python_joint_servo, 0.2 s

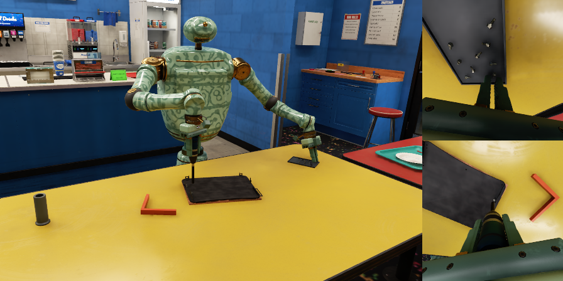R joints 74 30 -66 79 110 -120 55, 556 -189 198, 1 1 -100, 50 -87 0, 36. L joints -9 47 12 90 65 -73 31, 389 561 21, 36 11 -93, -30 96 0, 9. Torso joints 350. Base. Camera 1794 -624 661, -88 36 -30, 37 93 3
right.servo_j([1.297, 0.515, -1.148, 1.384, 1.914, -2.101, 0.967])
right.gripper.move(0.036)
left.servo_j([-0.149, 0.828, 0.209, 1.572, 1.139, -1.279, 0.536])
left.gripper.move(0.009)
torso.move(0.350)
base.move(0.000, 0.000, 0.000)

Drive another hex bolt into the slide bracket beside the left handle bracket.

right.servo_j([1.298, 0.516, -1.148, 1.386, 1.917, -2.103, 0.969])
right.gripper.move(0.000)
left.servo_j([-0.150, 0.823, 0.207, 1.566, 1.131, -1.269, 0.529])
